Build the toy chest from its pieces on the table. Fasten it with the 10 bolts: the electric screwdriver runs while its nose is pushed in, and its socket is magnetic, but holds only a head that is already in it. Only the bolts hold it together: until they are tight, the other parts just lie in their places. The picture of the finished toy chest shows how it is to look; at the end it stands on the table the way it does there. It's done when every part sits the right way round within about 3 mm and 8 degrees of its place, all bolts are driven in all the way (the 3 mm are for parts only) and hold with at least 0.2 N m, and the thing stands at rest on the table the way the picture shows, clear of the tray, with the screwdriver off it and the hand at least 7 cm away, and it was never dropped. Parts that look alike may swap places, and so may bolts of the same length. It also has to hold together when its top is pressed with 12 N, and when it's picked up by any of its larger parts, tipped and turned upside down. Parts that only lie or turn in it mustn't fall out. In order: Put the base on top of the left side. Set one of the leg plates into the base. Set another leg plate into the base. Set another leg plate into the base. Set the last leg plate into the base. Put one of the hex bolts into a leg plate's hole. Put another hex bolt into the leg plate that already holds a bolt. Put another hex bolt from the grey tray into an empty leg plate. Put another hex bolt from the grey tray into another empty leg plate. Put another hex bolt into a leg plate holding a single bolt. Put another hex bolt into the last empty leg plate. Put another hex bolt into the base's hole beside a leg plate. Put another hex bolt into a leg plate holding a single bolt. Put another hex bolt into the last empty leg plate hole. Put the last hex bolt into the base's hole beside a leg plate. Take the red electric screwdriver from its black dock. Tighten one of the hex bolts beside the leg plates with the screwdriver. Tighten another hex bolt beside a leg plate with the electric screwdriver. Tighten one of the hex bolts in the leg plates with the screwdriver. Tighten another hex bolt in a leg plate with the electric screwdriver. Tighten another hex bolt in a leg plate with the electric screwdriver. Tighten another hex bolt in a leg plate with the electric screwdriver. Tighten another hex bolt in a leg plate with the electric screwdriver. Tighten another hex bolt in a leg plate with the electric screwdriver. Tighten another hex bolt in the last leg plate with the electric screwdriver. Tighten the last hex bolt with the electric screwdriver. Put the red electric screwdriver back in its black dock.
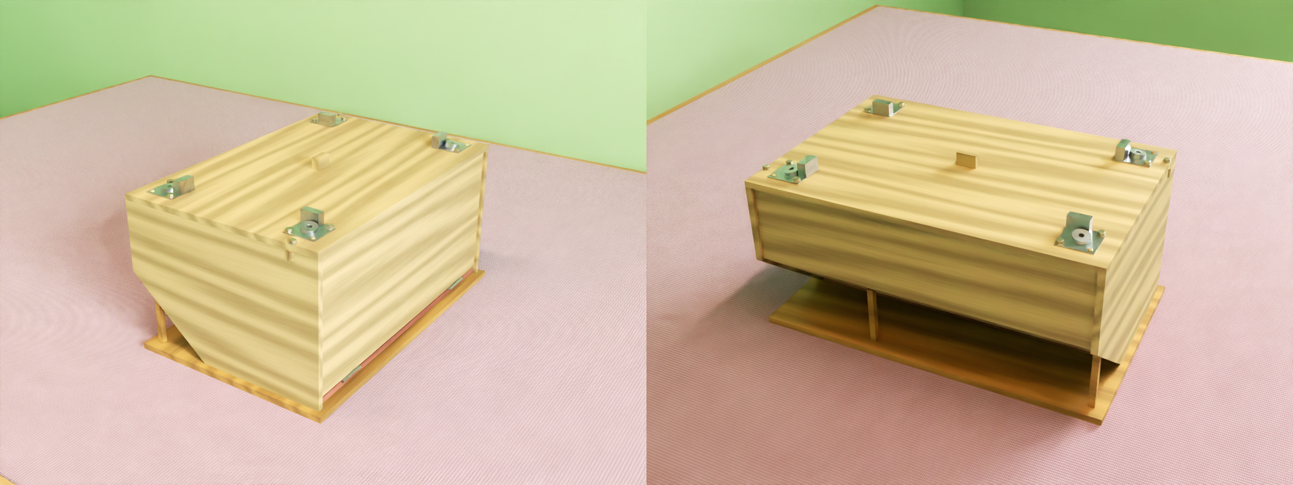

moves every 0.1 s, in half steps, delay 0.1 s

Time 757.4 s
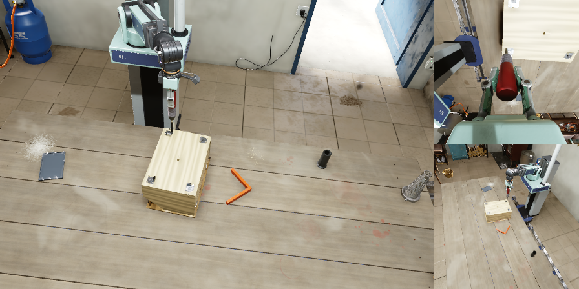C549 R475754521498600500491500400031e465703542

hold
hold
hold
hold
hold
